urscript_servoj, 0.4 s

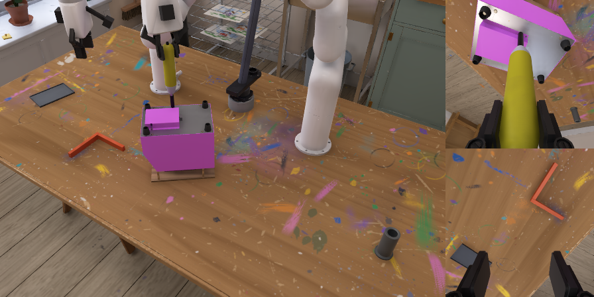R joints -63 -41 44 123 27 89 -148, 406 -334 331, 0 1 -100, 87 50 0, 60. L joints 73 6 -15 85 -16 97 -62, 361 -33 389, 19 27 -94, -87 50 -3, 33. Camera 1132 648 928, -63 -41 -66, -55 84 1
servoj([-1.1004, -0.7110, 0.7594, 2.1521, 0.4686, 1.5520, -2.5790]) # right
rq_move(82) # right
servoj([1.2775, 0.0972, -0.2560, 1.4792, -0.2824, 1.6968, -1.0841]) # left
rq_move(160) # left

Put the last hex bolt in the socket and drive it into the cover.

servoj([1.2765, 0.0906, -0.2560, 1.5174, -0.2802, 1.6677, -1.0781]) # left
rq_move(255) # left
